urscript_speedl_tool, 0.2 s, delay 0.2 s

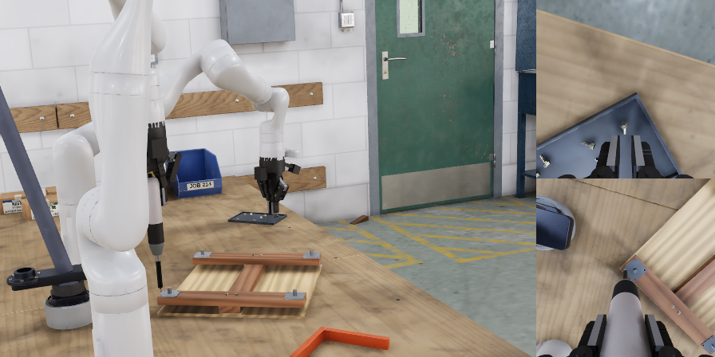R -248 335 1462, 0 100 0, 83 0 56, 32. L -14 542 2153, -3 100 -2, 59 0 -81, 10. Camera 584, -1 21 98, 100 5 0

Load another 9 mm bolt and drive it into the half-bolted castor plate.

speedl(in_tool([0.004, 0.001, 0.011, 0.00, 0.00, 0.00]), a=5) # right
rq_move(255) # right
speedl(in_tool([0.000, -0.001, 0.010, 0.00, 0.00, -0.04]), a=5) # left
rq_move(226) # left
